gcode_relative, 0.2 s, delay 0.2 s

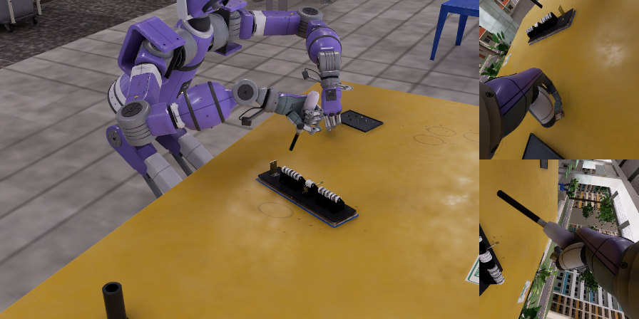R 655 -214 203, 87 -17 -46, 21 98 6, 0, tips 35 65 102, 20 41 65, 6 40 64, -10 38 58. L 512 156 15, 8 14 -99, -45 89 9, 0, tips 18 -40 106, 19 -53 107, 7 -45 63, -10 -43 56. Base. Camera 1275 -1522 905, -49 73 -48, 84 54 -3

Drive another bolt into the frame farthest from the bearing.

T1 G91 G1 X0.2 Y36.4 Z-24.7 A3.7 B5.2 C3.5 S0.0
T2 G91 G1 X-14.7 Y-29.6 Z0.9 A-1.2 B-3.6 C-14.1 S0.0
T2 M100 (thumb) 0.8 0.9 1.0
